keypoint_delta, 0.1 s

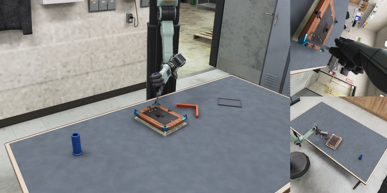R 19 662 1501, -93 36 -7, 8 2 -100, 0, tips 79 115 94, 28 40 92, 7 36 74, -15 36 67. Base. Camera 836, 0 44 90, 100 -1 0

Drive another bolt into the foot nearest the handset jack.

R501504500499499499499499499t500499502i501502491m500504495r499504496 B500500500
